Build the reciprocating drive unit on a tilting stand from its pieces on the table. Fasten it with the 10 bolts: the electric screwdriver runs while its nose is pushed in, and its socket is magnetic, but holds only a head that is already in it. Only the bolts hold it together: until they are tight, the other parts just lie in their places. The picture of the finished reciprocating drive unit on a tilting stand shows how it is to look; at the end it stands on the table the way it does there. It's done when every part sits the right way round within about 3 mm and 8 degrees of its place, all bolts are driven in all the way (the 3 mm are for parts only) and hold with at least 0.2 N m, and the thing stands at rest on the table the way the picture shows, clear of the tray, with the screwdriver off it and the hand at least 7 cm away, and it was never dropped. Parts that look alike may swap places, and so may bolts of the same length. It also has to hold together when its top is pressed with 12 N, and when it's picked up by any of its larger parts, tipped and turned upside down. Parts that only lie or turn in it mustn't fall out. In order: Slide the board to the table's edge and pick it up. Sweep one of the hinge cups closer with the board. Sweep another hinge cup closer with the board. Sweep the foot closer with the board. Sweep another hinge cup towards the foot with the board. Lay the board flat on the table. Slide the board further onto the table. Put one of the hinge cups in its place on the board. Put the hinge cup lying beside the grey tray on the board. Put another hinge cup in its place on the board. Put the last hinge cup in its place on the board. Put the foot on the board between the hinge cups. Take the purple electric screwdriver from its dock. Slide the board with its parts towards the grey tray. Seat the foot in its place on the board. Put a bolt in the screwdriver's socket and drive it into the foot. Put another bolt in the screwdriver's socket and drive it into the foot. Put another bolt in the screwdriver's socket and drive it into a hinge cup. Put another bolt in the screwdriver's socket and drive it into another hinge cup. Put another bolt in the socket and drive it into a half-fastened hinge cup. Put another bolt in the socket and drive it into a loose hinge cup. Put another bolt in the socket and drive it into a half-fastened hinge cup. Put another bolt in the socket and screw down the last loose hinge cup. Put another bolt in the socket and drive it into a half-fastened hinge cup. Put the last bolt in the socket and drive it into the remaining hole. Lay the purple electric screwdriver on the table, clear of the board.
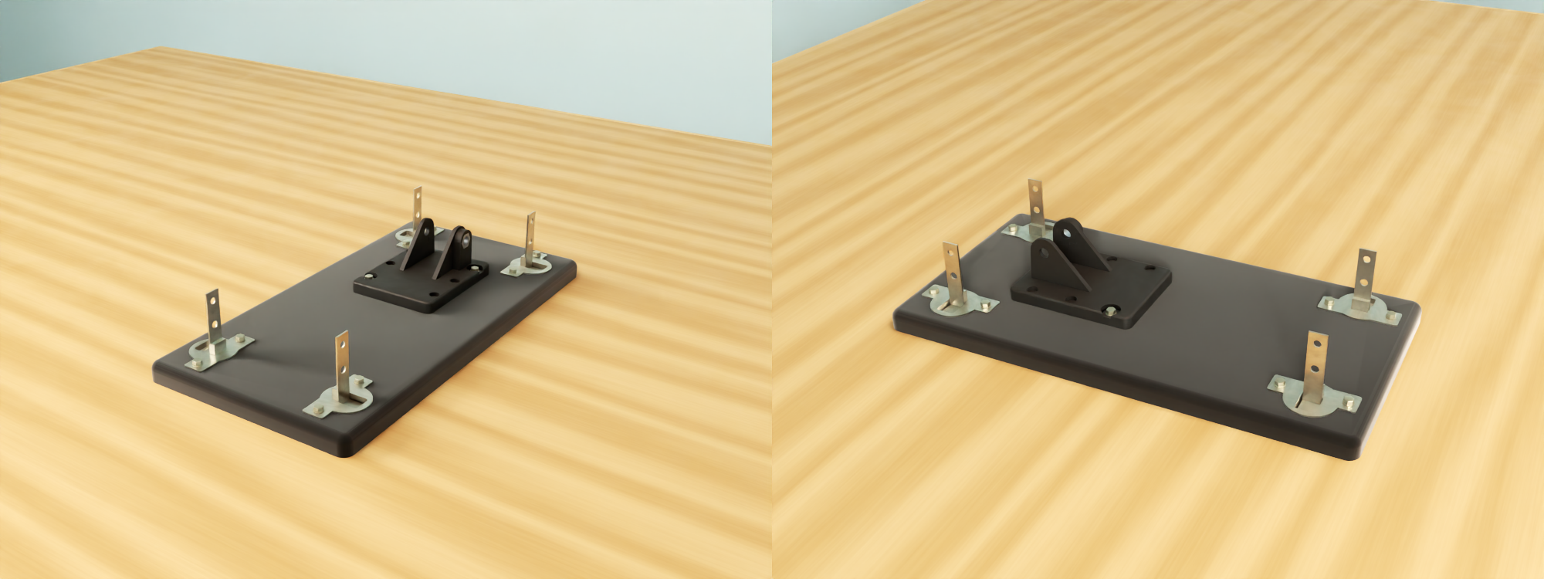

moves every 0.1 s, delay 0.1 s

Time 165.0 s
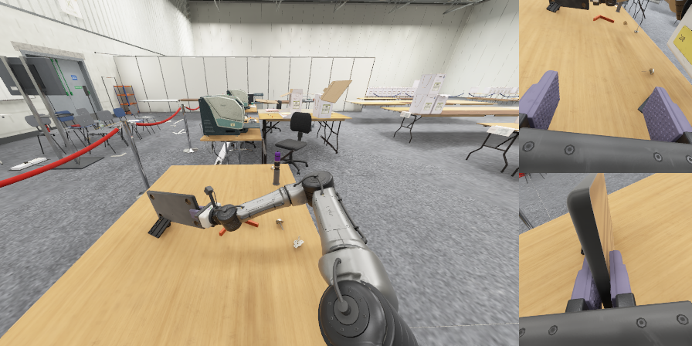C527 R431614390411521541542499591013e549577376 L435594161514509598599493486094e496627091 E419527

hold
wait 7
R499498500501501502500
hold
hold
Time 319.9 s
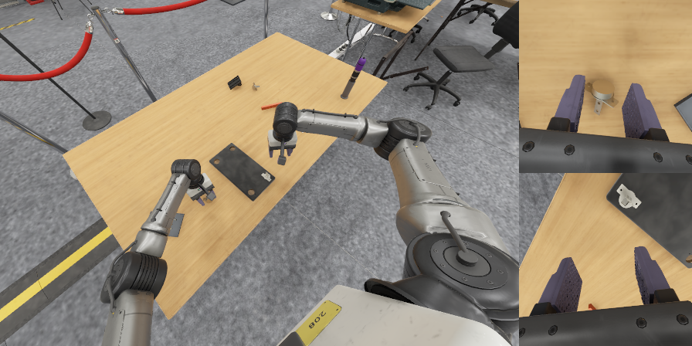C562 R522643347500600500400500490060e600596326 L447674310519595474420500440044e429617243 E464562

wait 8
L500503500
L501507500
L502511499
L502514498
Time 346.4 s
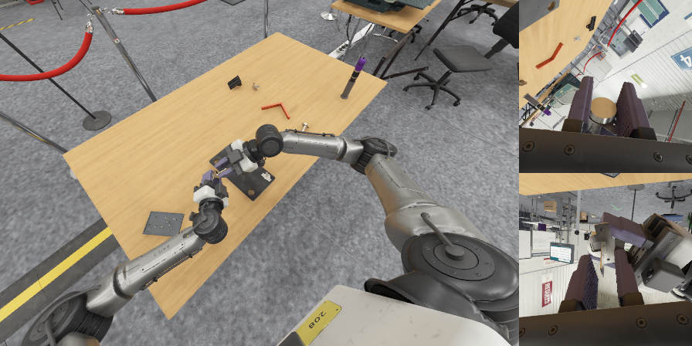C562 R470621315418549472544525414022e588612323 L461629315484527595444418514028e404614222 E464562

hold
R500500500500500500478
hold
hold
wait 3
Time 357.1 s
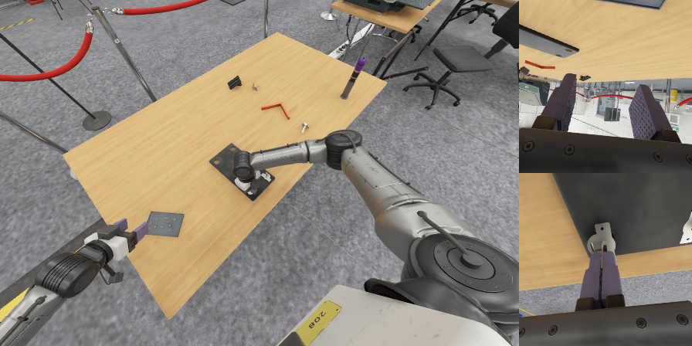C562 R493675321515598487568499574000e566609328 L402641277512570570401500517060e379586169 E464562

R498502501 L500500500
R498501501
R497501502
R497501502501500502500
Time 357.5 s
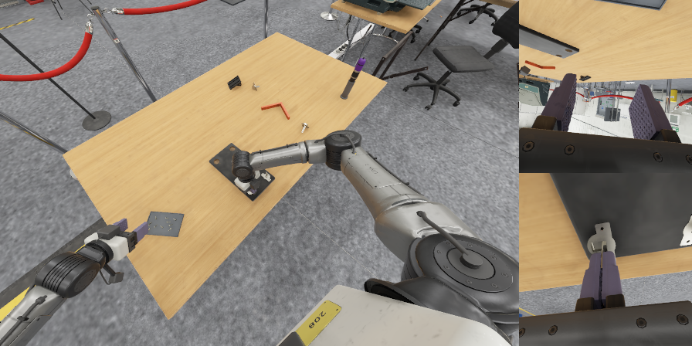C562 R493676321516598487568499574000e565609328 L402641277512570570401500517060e379586169 E464562

R498502501503500504500
R499501501505500506500
R499501500506500507500
R500501499507500507500
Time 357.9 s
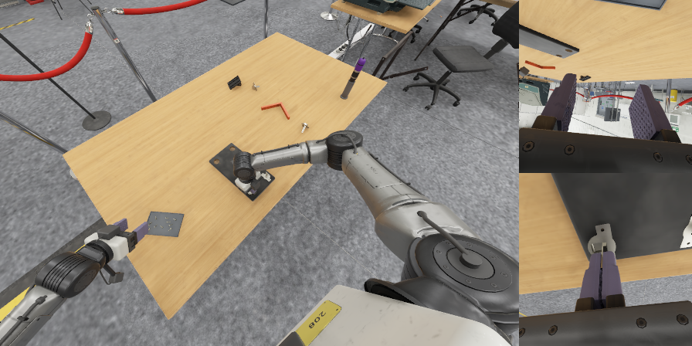C562 R493676321510599491567499574001e568610327 L402641277512570570401500517060e379586169 E464562

R500502499507500508500
R500502499505500507500
hold
R500503500
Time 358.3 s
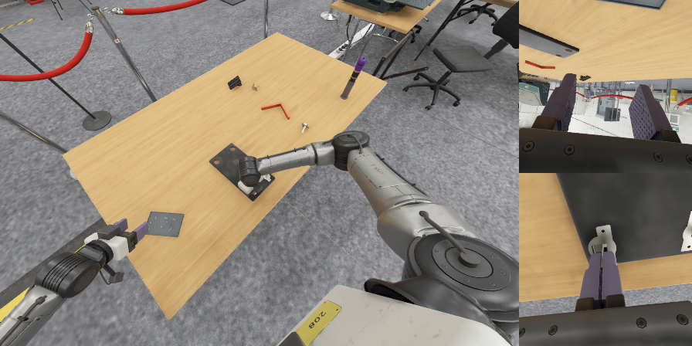C562 R494677321501600500567499574000e572610327 L402641277512570570401500517060e379586169 E464562

R500503499
R500503499
hold
R501501498
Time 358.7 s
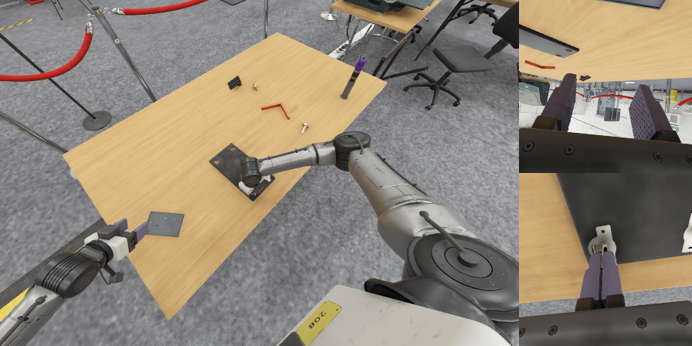C562 R494677321501600500567500574000e573610327 L402641277512570570401500517060e379586169 E464562

hold
hold
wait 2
Re502510495
hold
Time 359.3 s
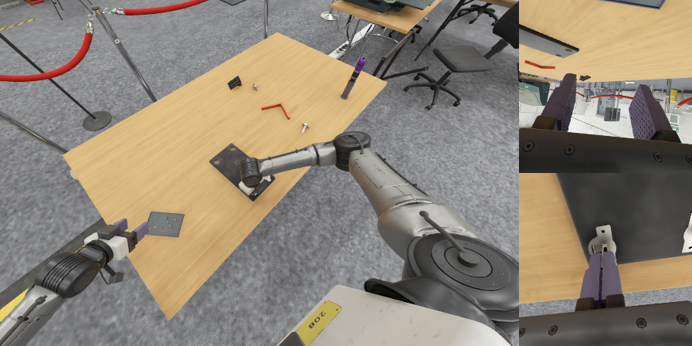C562 R494677321500600500567499574000e573610327 L402641277512570570401500517060e379586169 E464562

hold
hold
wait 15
R501501499
R501502498501500501500
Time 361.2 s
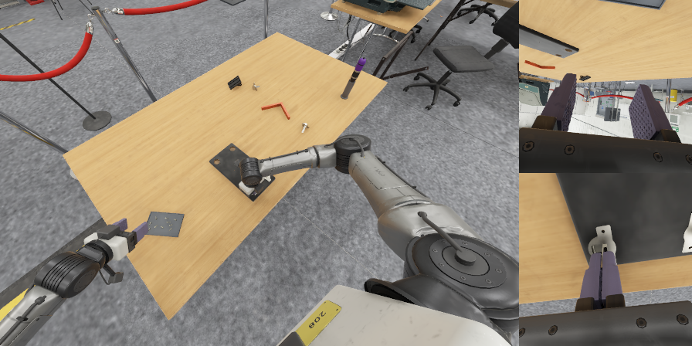C562 R494677321500600500567499574000e574612326 L402641277512570570401500517060e379586169 E464562

R501503498502500502500
R501503498502500502500
R501502499502500503500
R501502499502500503500
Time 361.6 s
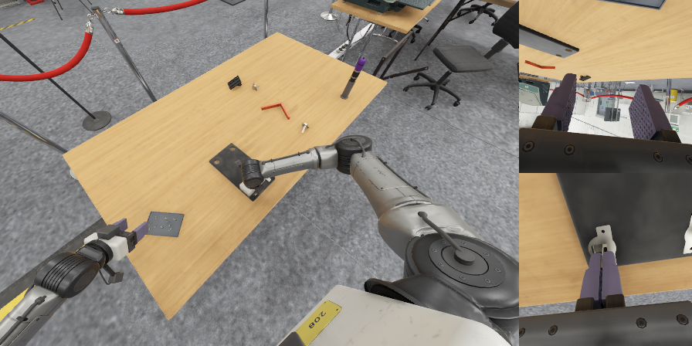C562 R494677320497600504568499574000e575613325 L402641277512570570401500517060e379586169 E464562

R501502499502500502500
R500502499501500501500
hold
R500501499
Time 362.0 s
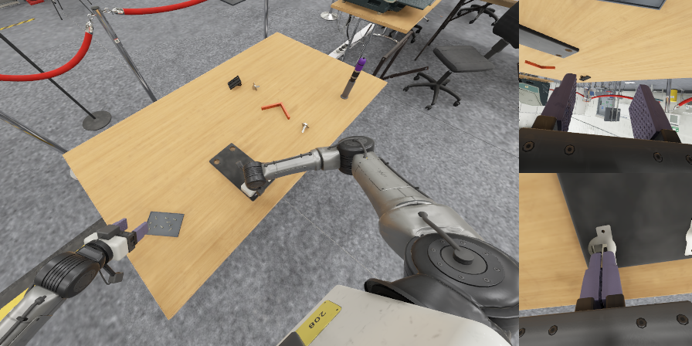C562 R494678320494600506568499574000e576613325 L402641277512570570401500517060e379586169 E464562

R500502499
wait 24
R500501499499500500516
hold
hold
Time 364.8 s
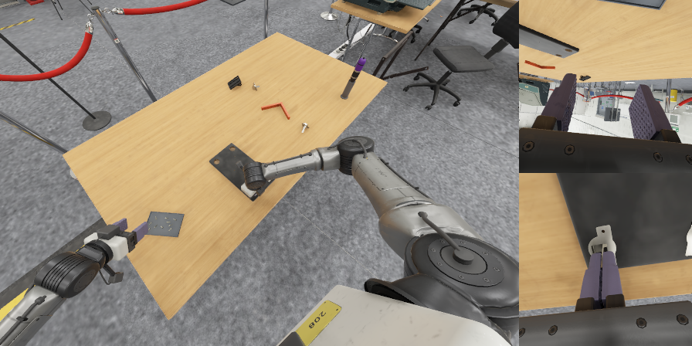C562 R494678320494600506568500574000e576613325 L402641277512570570401500517060e379586169 E464562

hold
hold
hold
hold
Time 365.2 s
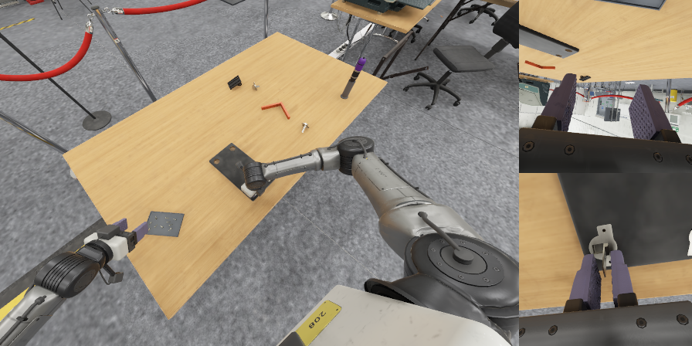C562 R494679320494600506568500574016e576613325 L402641277512570570401500517060e379586169 E464562

hold
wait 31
R500498500
R500495500
R500489501
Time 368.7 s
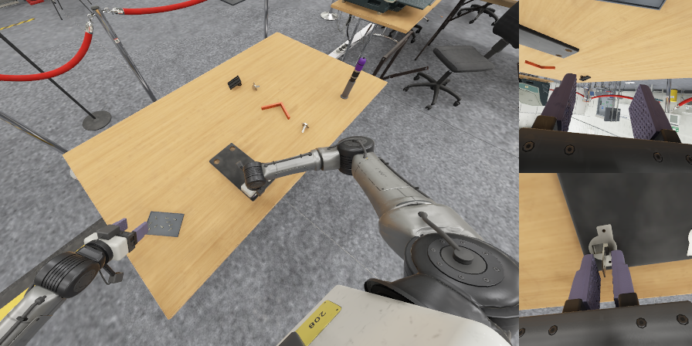C562 R494678320494600505568500574016e577613325 L402641277512570570401500517060e379586169 E464562

R500484501
R500479501
R500478500
R500482500
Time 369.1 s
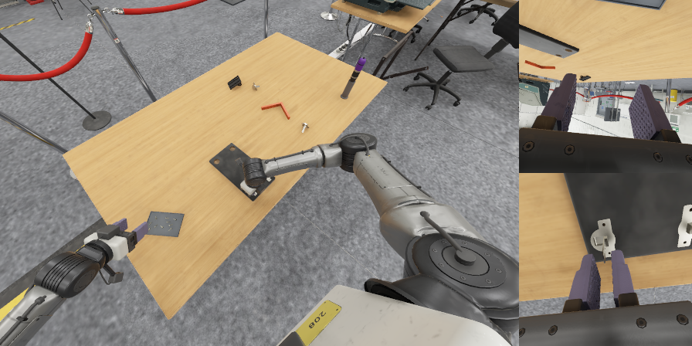C562 R494671320494600506568500574016e577609327 L402641277512570570401500517060e379586169 E464562

R500489500
R500495499
hold
hold
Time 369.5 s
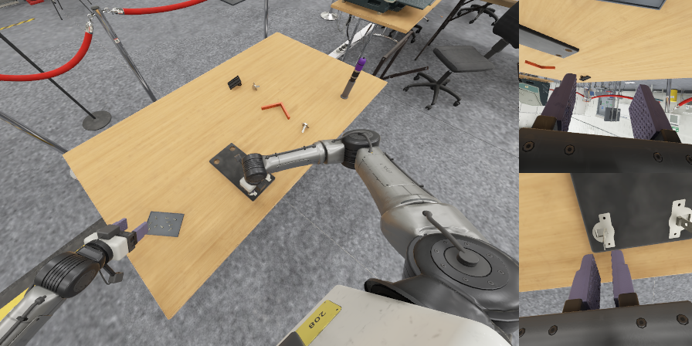C562 R494666320494600506568500574016e578608327 L402641277512570570401500517060e379586169 E464562

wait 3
R500496500
R500491500
R499485501
R499480501
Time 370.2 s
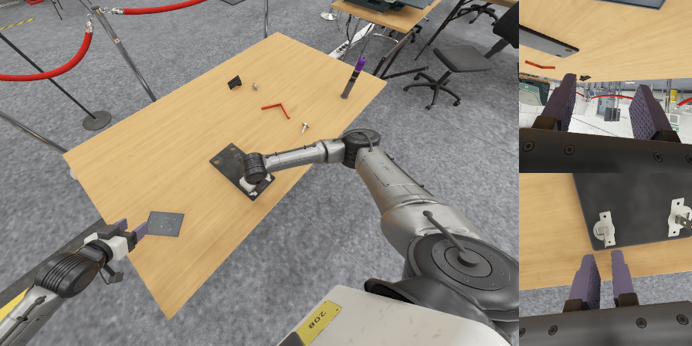C562 R494664320494600505568500574016e578607328 L402641277512570570401500517060e379586169 E464562

R500481500
R501486499
R501492499
R500497500
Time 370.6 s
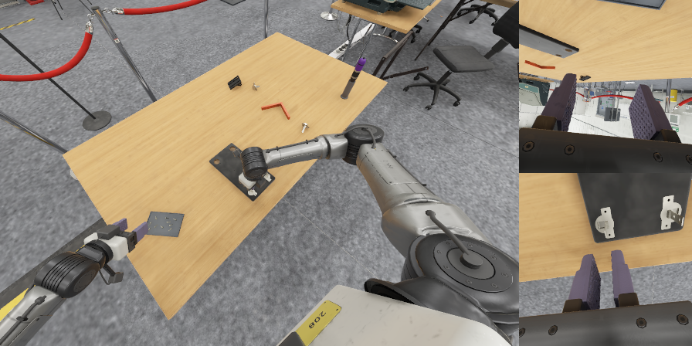C562 R494657320494600506568500574016e578604329 L402641277512570570401500517060e379586169 E464562

hold
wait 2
B501500500
B509502500
B523505500
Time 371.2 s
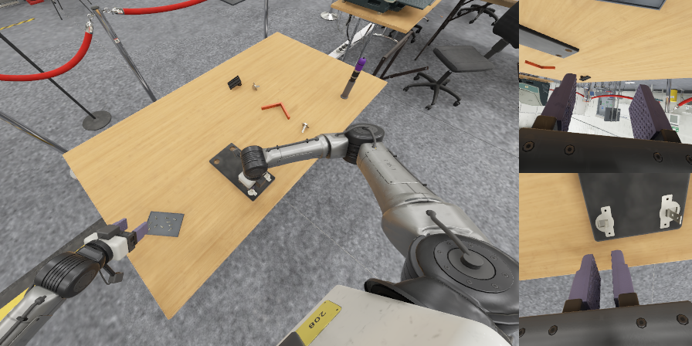C562 R494656320494600505568500574016e578604329 L402641277512570570401500517060e379586169 E464562

B538507500
B549509501
B553511501
B551510500
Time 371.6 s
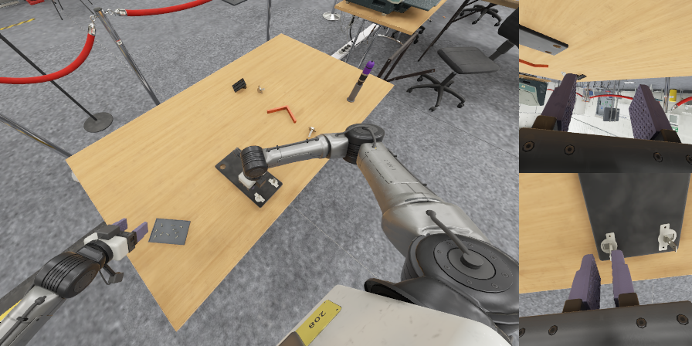C563 R492656320494600506567500575016e576603330 L401640275511570570401500515060e379585167 E464562

B543508500
B530506500
B514502500
B503500492
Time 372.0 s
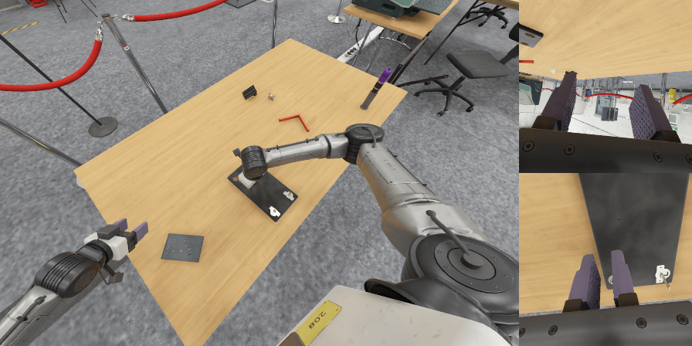C562 R494655322494600506567500574016e578603331 L402640279512570570401500516060e380585171 E464562

B498500476
B498500458
B499500447
B501500444
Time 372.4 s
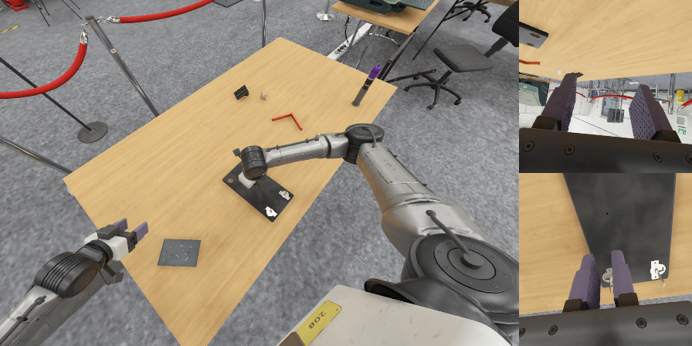C562 R495659322495600506571500570016e582606326 L401643285516570569402500522060e372588181 E464562

B501500450
B500500465
R499500499 B500500484
hold
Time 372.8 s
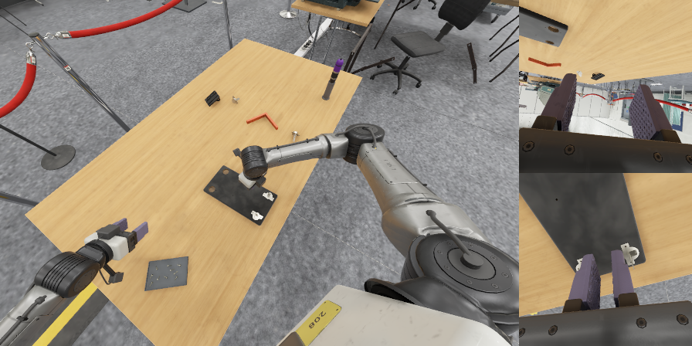C563 R495660320494600506568500574016e579608328 L403645277512570570401500517060e379589169 E464562

hold
hold
hold
hold
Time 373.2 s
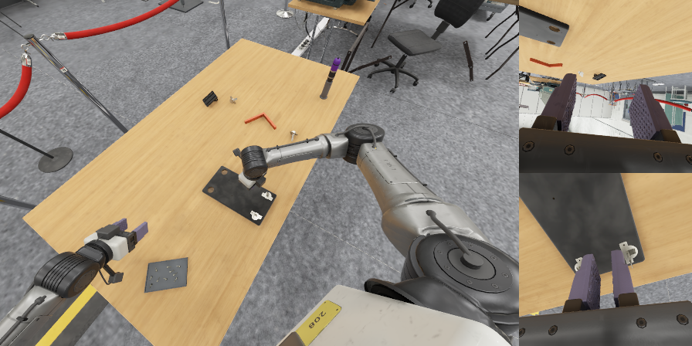C563 R494660319494600505567500574016e578608329 L402644276511570570401500516060e380589168 E464562

hold
hold
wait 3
E494493
E477473
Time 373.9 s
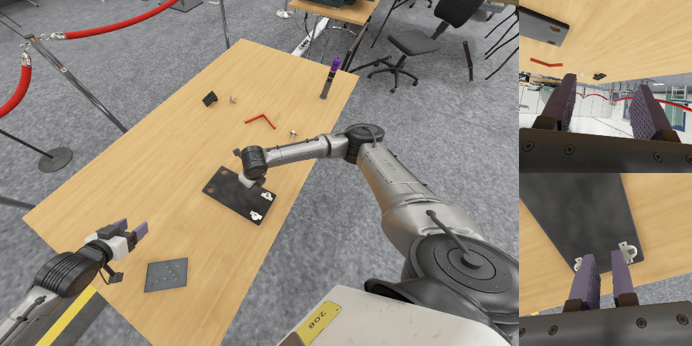C563 R494660319494600505567500574016e578608329 L402644276512570570401500516060e380589168 E464562

E456449
E445435
E452444
hold
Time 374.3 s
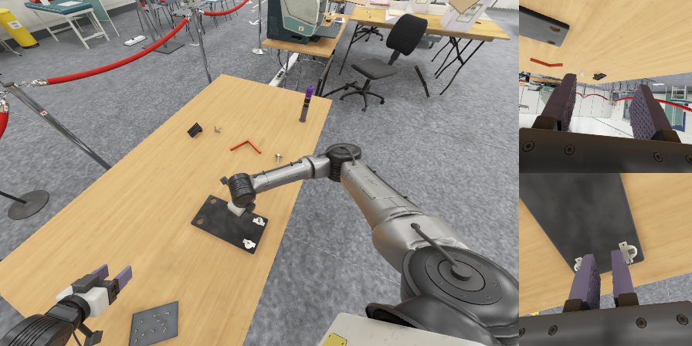C554 R483658319494600505559500581016e565606338 L397643265504570571400500505060e386588155 E454551

hold
hold
hold
hold
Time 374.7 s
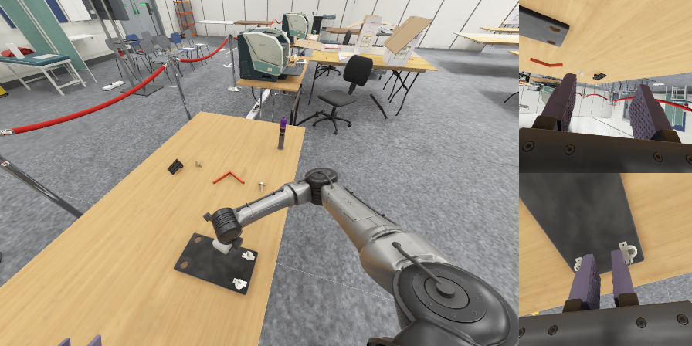C546 R473663311493600504547500588016e552611340 L394648246494570571400500492060e399592136 E450546

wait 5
R501500502500501500540
R502501506500504500540
R505501513499508500540
R508501523499513500540
